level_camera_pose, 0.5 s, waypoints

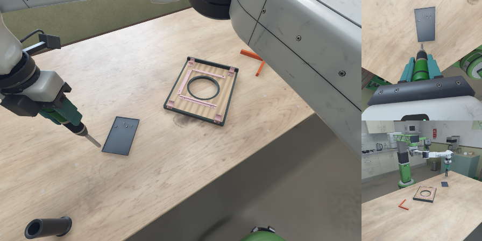R -259 311 193, 1 100 1, 100 -1 -6, 31. Base. Head -31 59. Camera 546, 0 86 51, 100 0 0
R435578298501600501600499494031 B500500500 E500500

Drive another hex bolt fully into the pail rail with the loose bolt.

R465576334500600502593500536000
